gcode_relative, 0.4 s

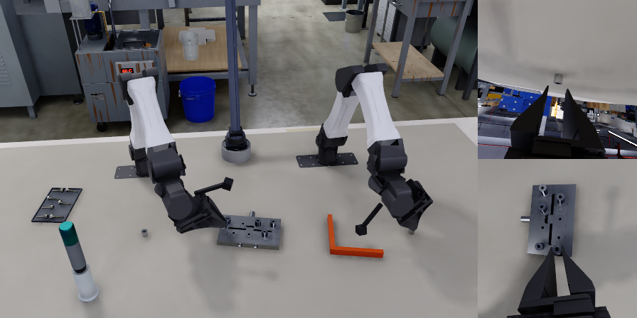R 386 -64 61, -4 51 -86, 100 4 -2, 16. L 414 432 36, -2 76 -65, -100 -3 0, 31. Camera 1211 -80 847, -81 6 -58, 8 100 -1

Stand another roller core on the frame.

T1 G91 G1 X0.1 Y16.7 Z-9.7 A5.1 B-0.3 C0.4 S12.2
